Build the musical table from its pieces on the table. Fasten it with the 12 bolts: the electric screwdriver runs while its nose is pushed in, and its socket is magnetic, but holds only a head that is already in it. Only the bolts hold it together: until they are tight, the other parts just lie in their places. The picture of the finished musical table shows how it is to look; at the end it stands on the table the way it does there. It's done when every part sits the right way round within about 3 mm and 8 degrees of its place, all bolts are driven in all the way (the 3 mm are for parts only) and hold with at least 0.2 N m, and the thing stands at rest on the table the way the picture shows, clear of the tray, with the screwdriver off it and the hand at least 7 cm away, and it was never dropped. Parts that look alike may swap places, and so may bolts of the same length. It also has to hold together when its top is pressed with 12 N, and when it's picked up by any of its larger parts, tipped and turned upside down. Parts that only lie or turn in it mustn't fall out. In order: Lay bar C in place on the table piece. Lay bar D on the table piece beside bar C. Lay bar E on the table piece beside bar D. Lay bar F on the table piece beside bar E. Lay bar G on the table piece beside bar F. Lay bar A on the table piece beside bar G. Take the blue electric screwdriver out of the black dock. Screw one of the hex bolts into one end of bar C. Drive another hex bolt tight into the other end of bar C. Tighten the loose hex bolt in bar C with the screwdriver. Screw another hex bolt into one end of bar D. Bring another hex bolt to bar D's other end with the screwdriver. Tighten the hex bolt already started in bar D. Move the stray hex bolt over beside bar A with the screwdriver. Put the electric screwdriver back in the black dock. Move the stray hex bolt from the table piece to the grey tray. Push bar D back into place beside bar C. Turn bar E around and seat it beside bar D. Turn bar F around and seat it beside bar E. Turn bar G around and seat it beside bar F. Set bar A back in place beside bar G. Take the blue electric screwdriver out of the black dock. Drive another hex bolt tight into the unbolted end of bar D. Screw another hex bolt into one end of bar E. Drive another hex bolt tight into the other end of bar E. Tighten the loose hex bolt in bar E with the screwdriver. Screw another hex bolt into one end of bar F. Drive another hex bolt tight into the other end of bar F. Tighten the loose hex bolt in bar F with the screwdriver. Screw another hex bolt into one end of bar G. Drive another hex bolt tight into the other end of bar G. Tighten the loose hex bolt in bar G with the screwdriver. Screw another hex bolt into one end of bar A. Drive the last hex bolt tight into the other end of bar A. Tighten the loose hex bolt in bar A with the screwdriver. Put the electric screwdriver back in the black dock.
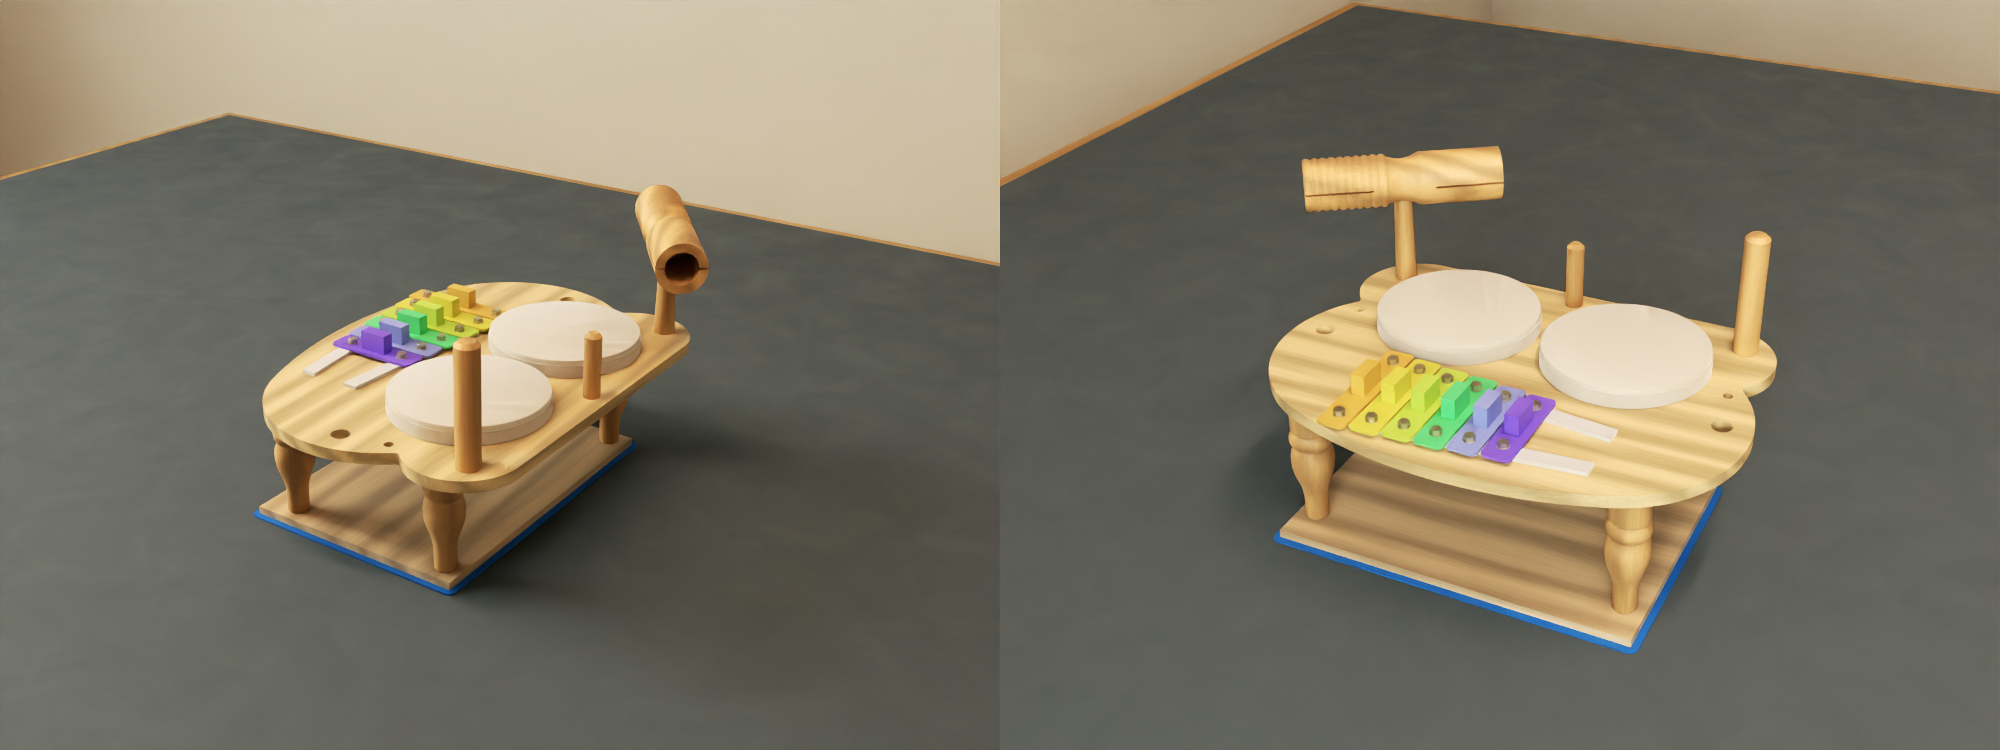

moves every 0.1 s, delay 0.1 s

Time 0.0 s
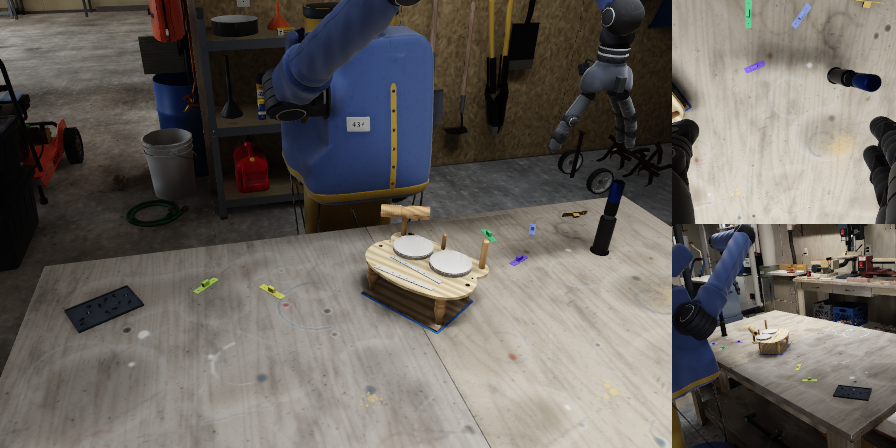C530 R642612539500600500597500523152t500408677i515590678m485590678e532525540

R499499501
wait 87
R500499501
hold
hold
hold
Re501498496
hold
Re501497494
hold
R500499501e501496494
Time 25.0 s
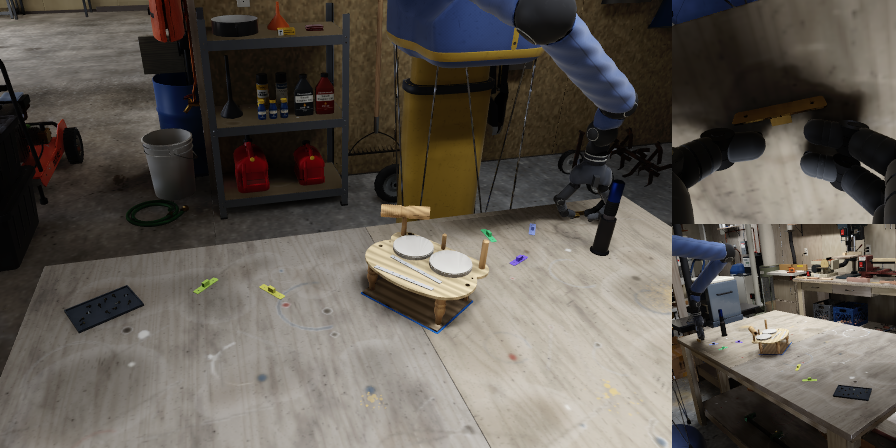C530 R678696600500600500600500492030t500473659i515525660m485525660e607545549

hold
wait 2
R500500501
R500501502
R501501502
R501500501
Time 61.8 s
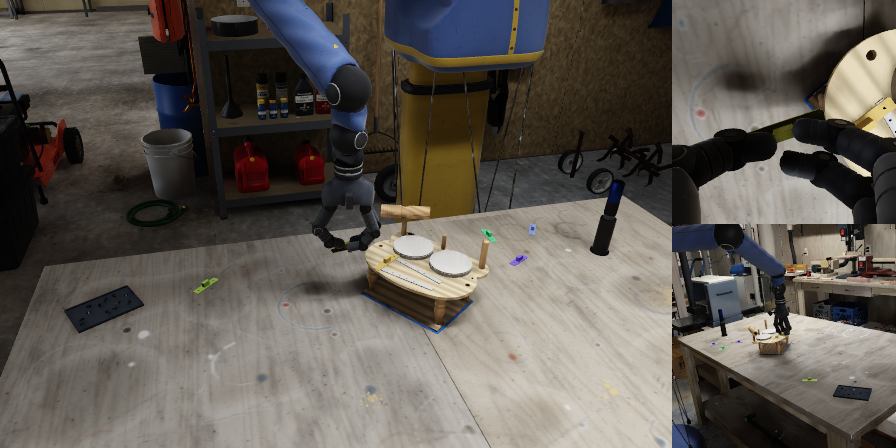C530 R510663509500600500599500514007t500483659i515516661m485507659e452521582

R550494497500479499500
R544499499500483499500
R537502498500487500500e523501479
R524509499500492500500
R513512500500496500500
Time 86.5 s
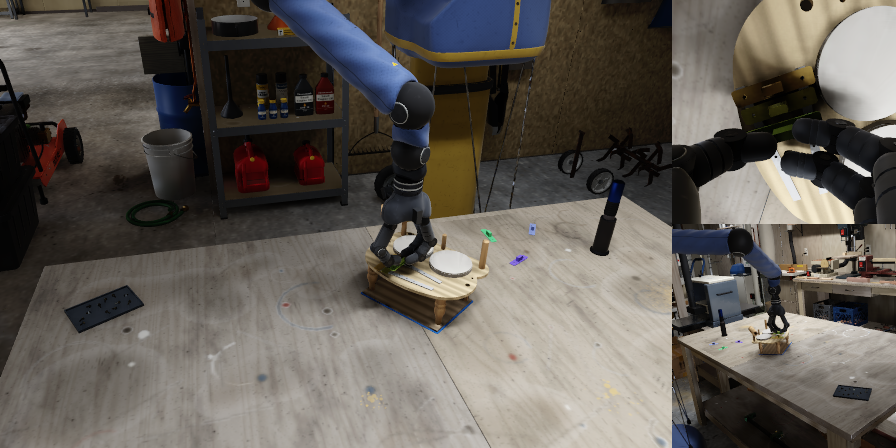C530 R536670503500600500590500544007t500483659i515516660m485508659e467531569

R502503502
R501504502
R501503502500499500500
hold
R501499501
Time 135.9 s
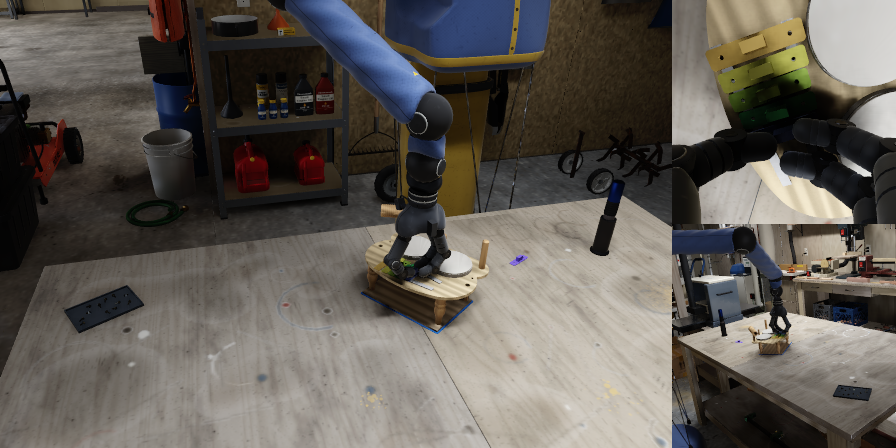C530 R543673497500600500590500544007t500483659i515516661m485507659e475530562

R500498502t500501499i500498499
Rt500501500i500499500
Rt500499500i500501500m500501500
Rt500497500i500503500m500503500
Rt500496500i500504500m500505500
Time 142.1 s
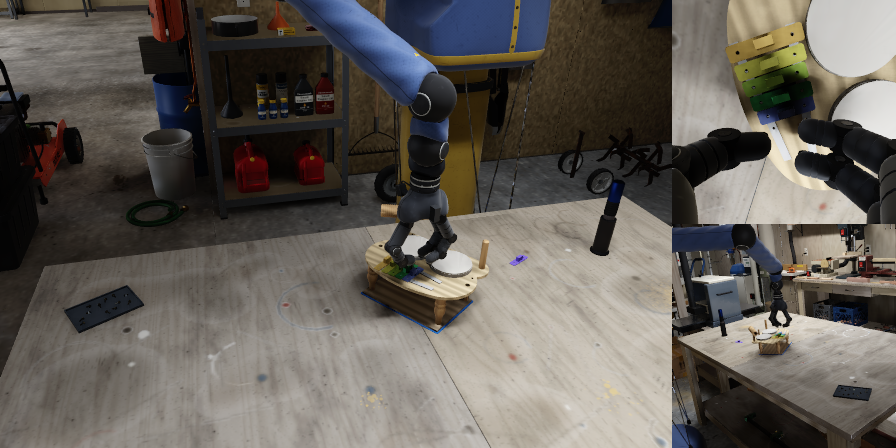C530 R543661495500600500589500545020t500478659i515521660m485521660e474523563

R516467513500501501500t500499500
R526469519500502501500
R534479524501502500500e509492494
R541489525501502500500
R544495525500502500500
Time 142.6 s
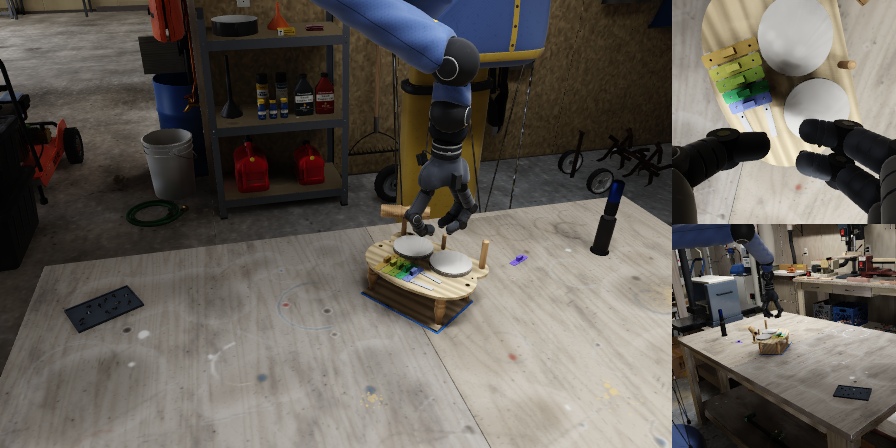C530 R556649504500600499590500543022t500477659i515521660m485521660e475519562

R544499526501502500500e521504487
R542500527501503500500
R541498527500503500500
R542496527500503500500e523502487
R543498528501503500500
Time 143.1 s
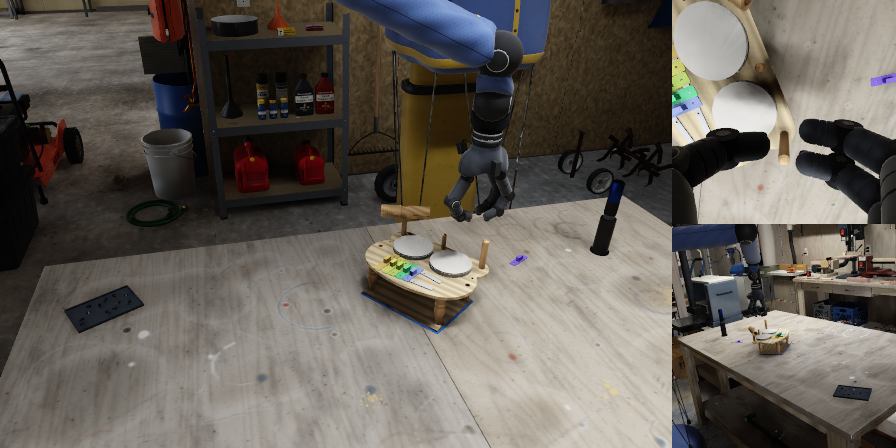C530 R581649520500600499593501538022t500477659i515521660m485521660e489520554

R543498527501503500500
R543498526500503500500e529504486
R541501526500503500500
R541502526501502499500
R542507526501502499500e533511488
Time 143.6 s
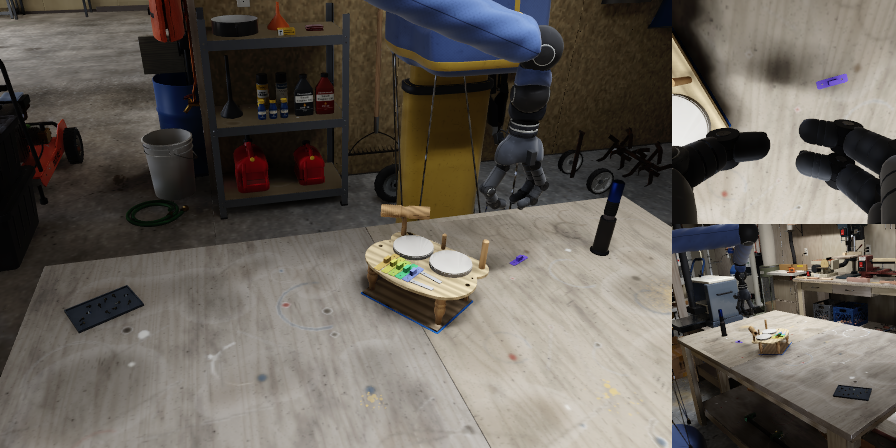C530 R602649532499600499594501533022t500477659i515521660m485521660e503522547

R538518525500502500500
R531529521500503500500
R522537516
R512541511500502499500e515529499
R505539505
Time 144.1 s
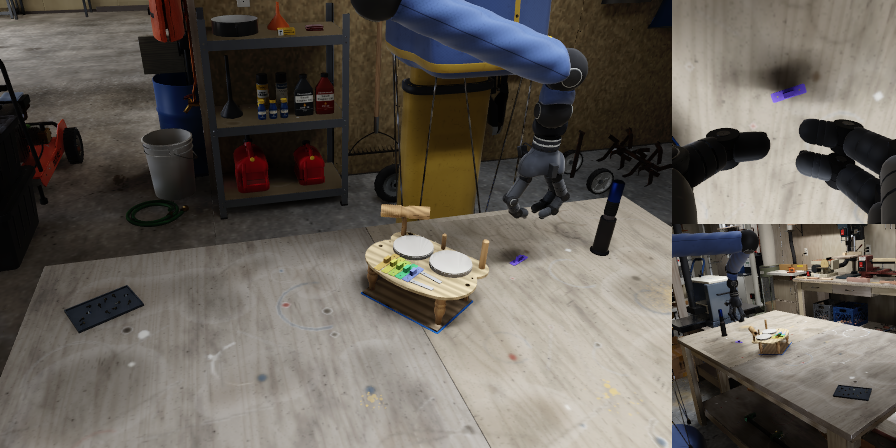C530 R618664543499600500596501529022t500477659i515521660m485521660e520532541

R502532502
R499526502
R500515500499501500500
R500507501
hold
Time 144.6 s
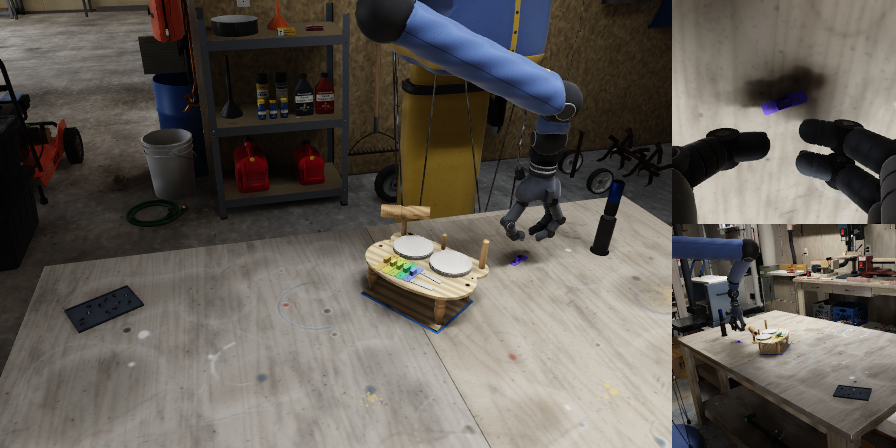C530 R619679543499600500596500527022t500477659i515521660m485521660e524543542

hold
hold
hold
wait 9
R501503502
R500509503500499500500
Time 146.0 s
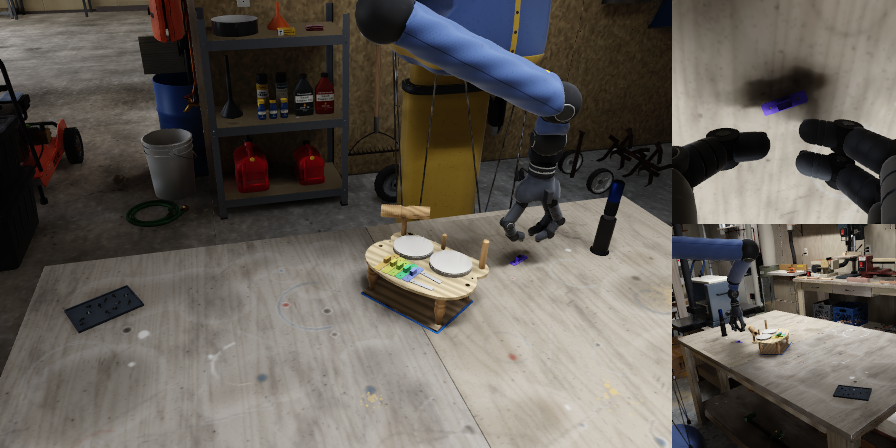C530 R619679543500600500596500527022t500477659i515521660m485521660e524543542

R500515504500498500500
R501520504500498500500
R500522504500498500500
R499523504500498500500
R499519503e500511502
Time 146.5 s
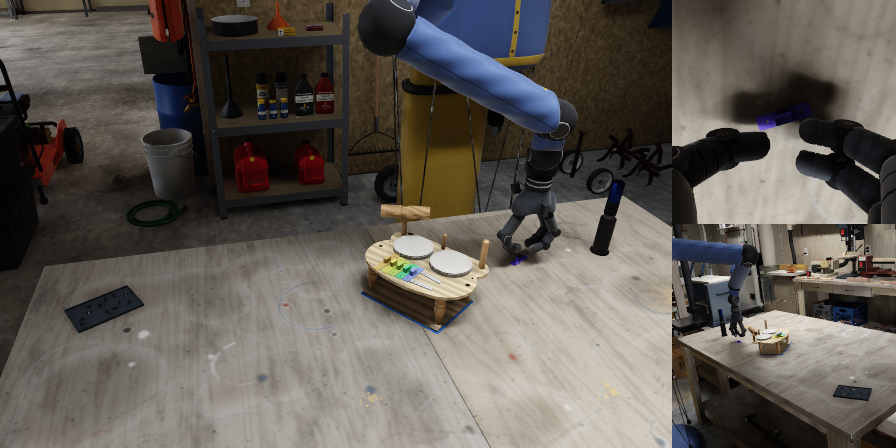C530 R619690545499600501595500530022t500477659i515521660m485521660e525549542

R500513503499499499500
R500509502
R500506501
R501502501
hold
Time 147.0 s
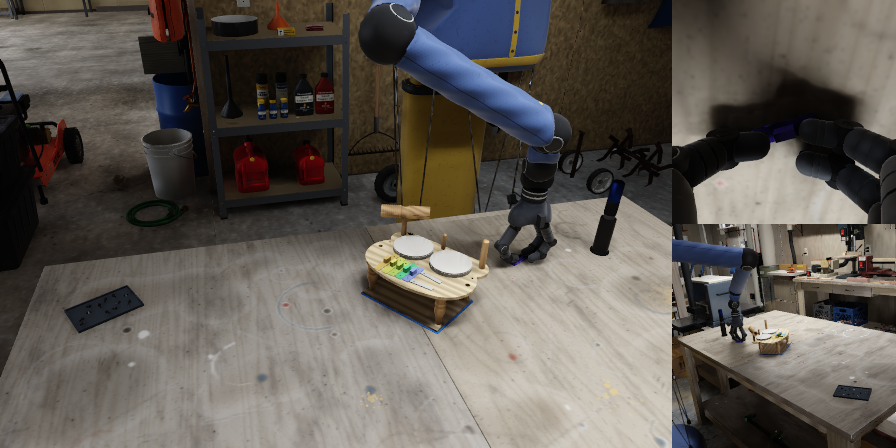C530 R619696545500600500595500532022t500477659i515521660m485521660e526554543

hold
hold
hold
R500499501
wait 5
R502499501
R502500501t500506500i500495500m500495500
hold
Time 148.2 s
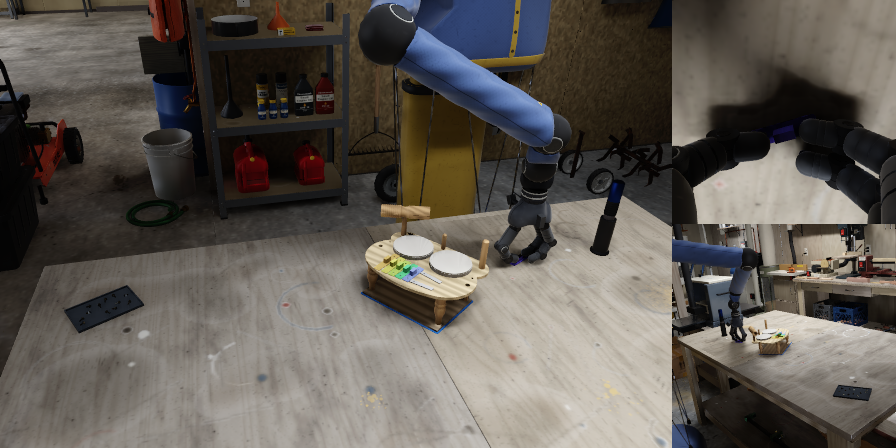C530 R619697545500600500595500532022t500477659i515521660m485521660e526554543

Ri500495500m500495500
Rt500498500i500495500m500495500
Ri500499500m500495500
Rm500495500
Ri500501500m500495500
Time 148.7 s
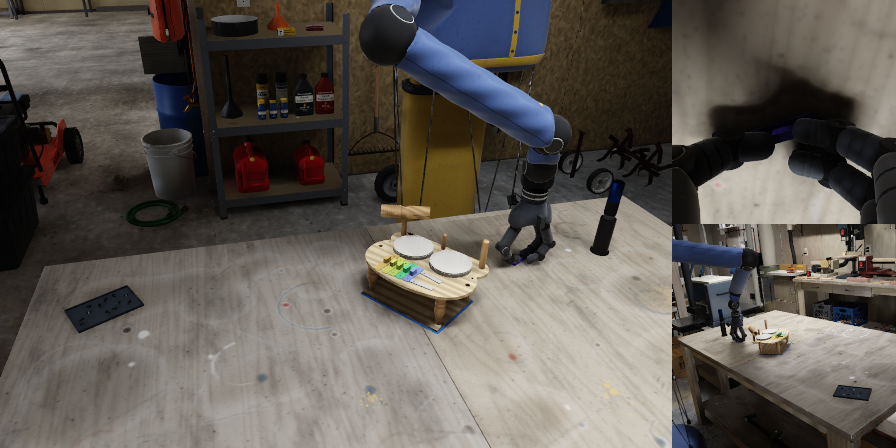C530 R619697545500600500595500532013t500480659i515516660m485514660e526555543

Rm500495500
Rt500502499i500499499m500499499
Rt500505499i500497499m500499499
Rt500505499i500496499
Rm500499499
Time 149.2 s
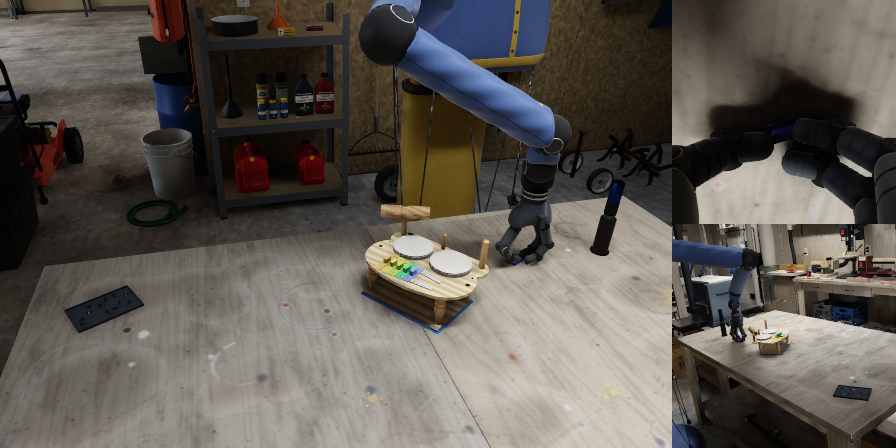C530 R619697545500600500595500532010t500481658i515516660m485509660e526555543

Rt500503499i500496499
hold
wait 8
R501493501
R502483501
R502472501
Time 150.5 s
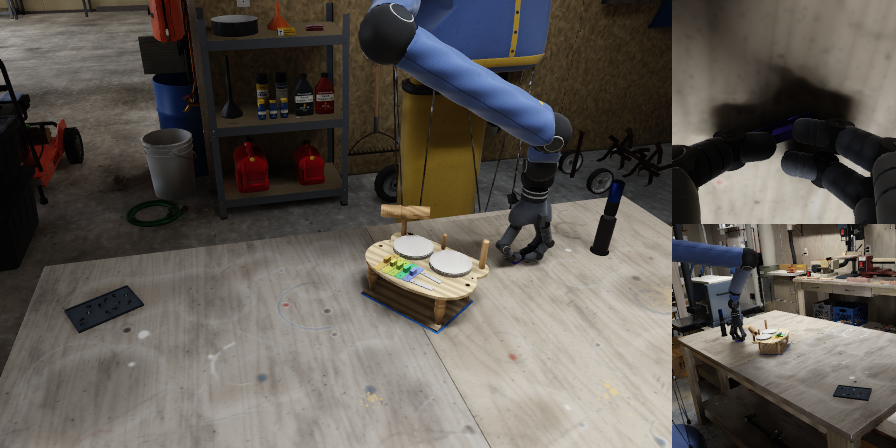C530 R619695545500600500595500532008t500482659i515516661m485509659e526554543

R502464501e497477496
R501459501
R501455500500499501500i500496498
R499453500
R498451498501499501500e490469500
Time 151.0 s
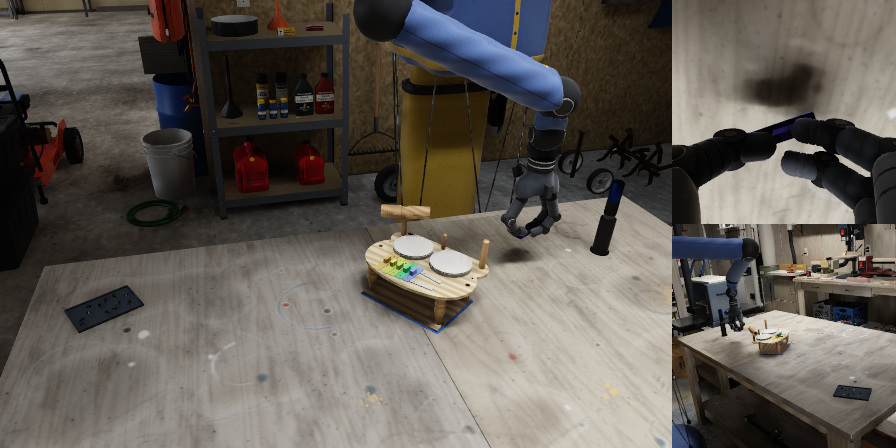C530 R619674545500600499595500532008t500482659i515516661m485509659e523542542

R492454495501498500500
R485456489
R475465486501499501500e473476507
R470471480500498501500
R466483477
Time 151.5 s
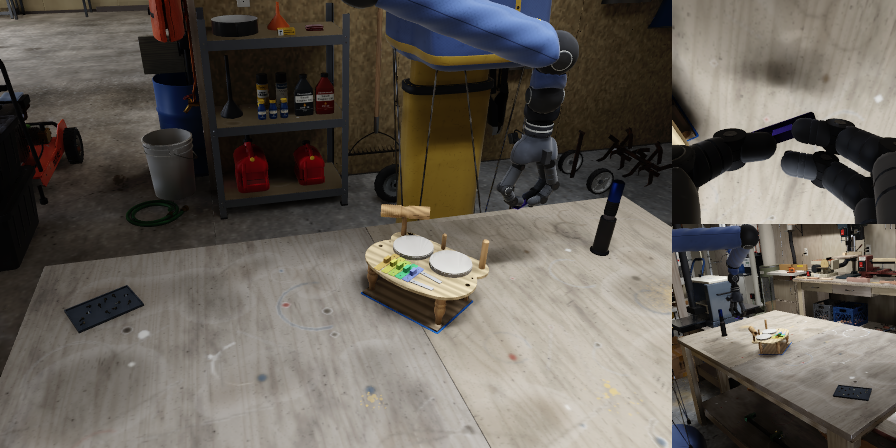C530 R609650538500600500594500535008t500482659i515516661m485508659e509523545

R462493476500499500500
R460496475500498500500e467495514
R460497475500498501500
R461498474
R463500474500499501500
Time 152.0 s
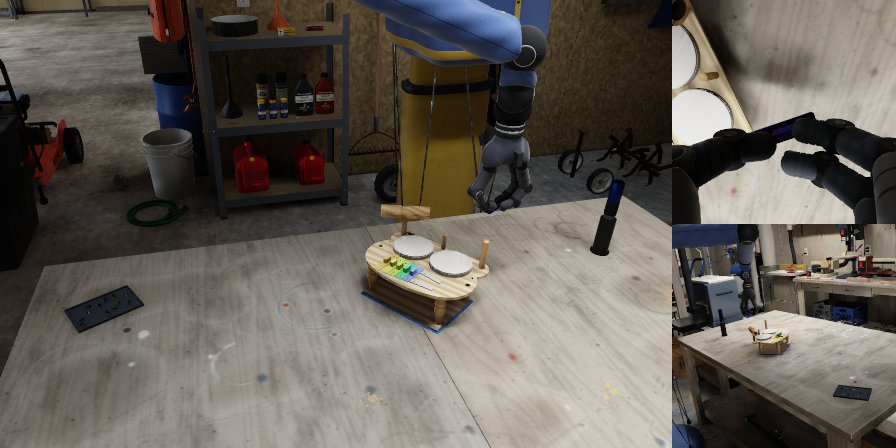C530 R589648525500600500593500538008t500482659i515516661m485508659e495520551

R464497473500498500500
R465498474499498500500
R463499473e481497511
R462499474499499501500
R460500473
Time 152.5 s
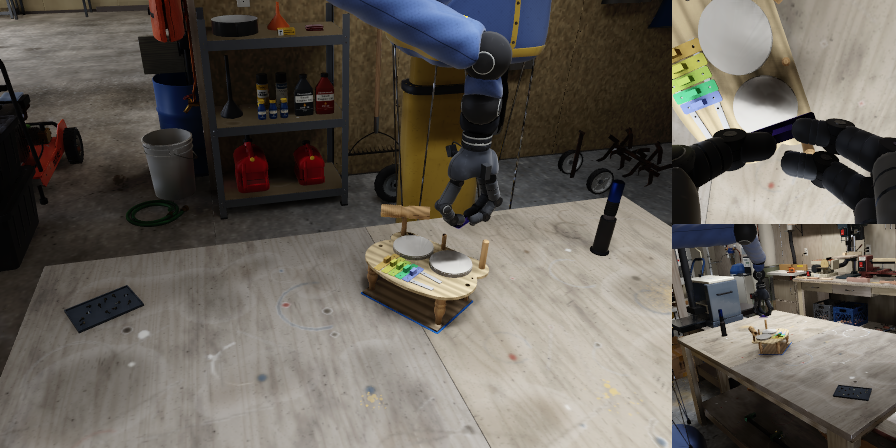C530 R566649508500600500591500541008t500482659i515516661m485508659e480519559

R461502473500499500500
R463510475500498500500
R468520478
R477527484e501513499
R488530492499499501500
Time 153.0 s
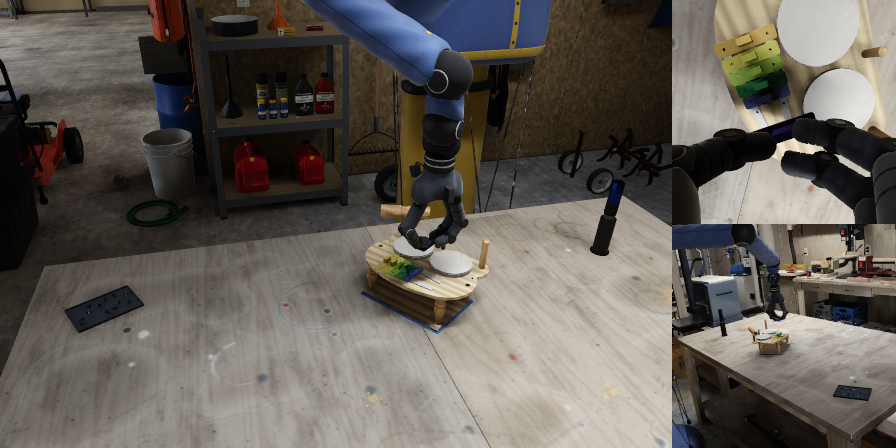C530 R548656496500600501590499543008t500482659i515516661m485508659e476522562

R496528498
R500521501
R500513503
R500504502
hold
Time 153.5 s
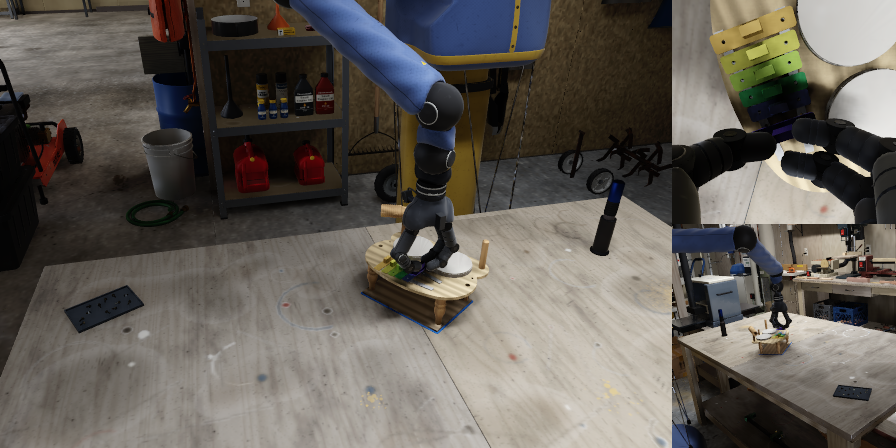C530 R546668494500600501590500543008t500482659i515516661m485508659e478528560

hold
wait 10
R501499501
R502502501500501500500
R502503501
R501503501500501500500
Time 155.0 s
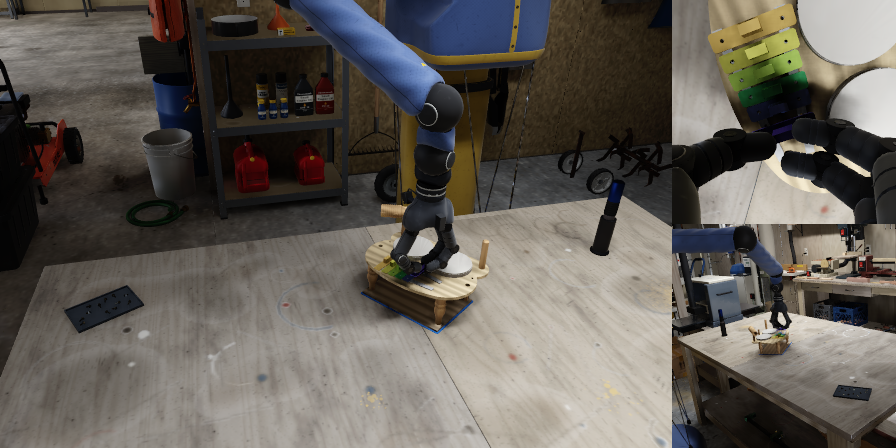C530 R546669494500600500590500543008t500482659i515516661m485508659e478529560

R500502501499501500500
R501503502499501500500
R501504502500501500500
R501504502
R501503501
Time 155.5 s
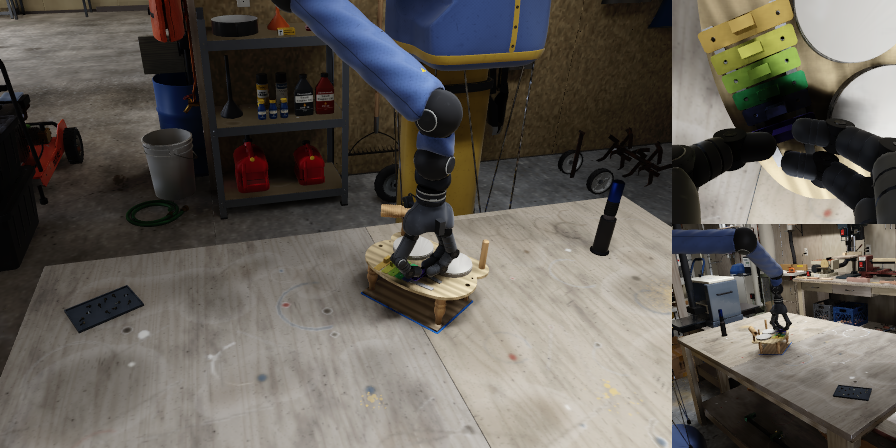C530 R546671494500600500591500541008t500482659i515516661m485508659e479531560

hold
R500499501
R500499502
R500500502
hold
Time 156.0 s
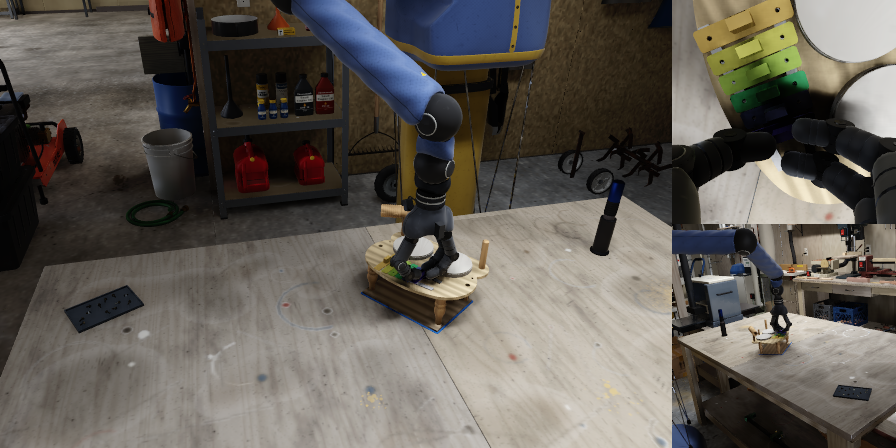C530 R546673494500600500591500541008t500482659i515516661m485508659e479531560

R501499501
hold
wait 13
R501498501500499500500
R500498502500497500500
R500498502500496500500
